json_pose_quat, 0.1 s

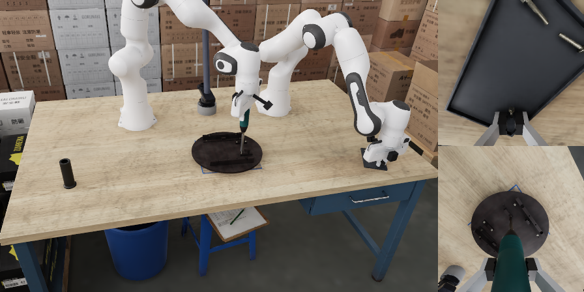R 448 46 220, 1 1 -100, 75 -67 0, 36. L 618 627 15, 0 0 -100, -12 99 0, 9. Camera 1710 -426 961, -80 23 -56, 26 97 4
{"right": {"position": [0.448, 0.046, 0.220], "rotation": [0.004, -0.913, -0.408, -0.006], "gripper": 0.036}, "left": {"position": [0.618, 0.627, 0.015], "rotation": [0.000, -0.061, 0.998, -0.001], "gripper": 0.009}}

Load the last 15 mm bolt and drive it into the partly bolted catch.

{"right": {"position": [0.448, 0.046, 0.219], "gripper": 0.027}, "left": {"gripper": 0.010}}
